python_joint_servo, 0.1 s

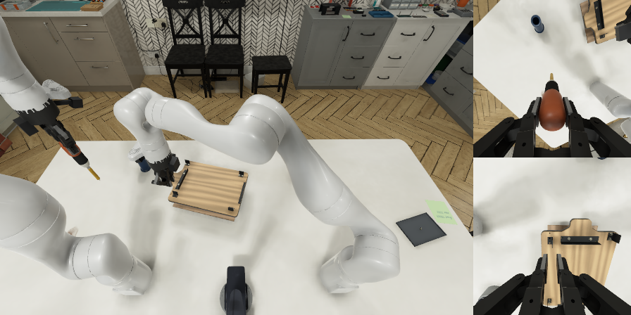R joints 67 49 7 52 -6 79 15, 336 232 950, 0 0 -100, 97 -24 0, 14. L joints -9 2 19 94 0 85 64, 342 484 1125, -3 0 -100, -57 -82 1, 34. Camera -84 -1 1581, 63 -1 -77, -1 -100 0
right.servo_j([1.162, 0.857, 0.126, 0.912, -0.099, 1.380, 0.264])
right.gripper.move(0.014)
left.servo_j([-0.165, 0.029, 0.335, 1.649, 0.009, 1.488, 1.111])
left.gripper.move(0.034)

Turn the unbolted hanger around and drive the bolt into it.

right.servo_j([1.162, 0.860, 0.126, 0.920, -0.099, 1.369, 0.265])
right.gripper.move(0.015)
left.servo_j([-0.164, 0.029, 0.334, 1.646, 0.010, 1.491, 1.110])
left.gripper.move(0.000)
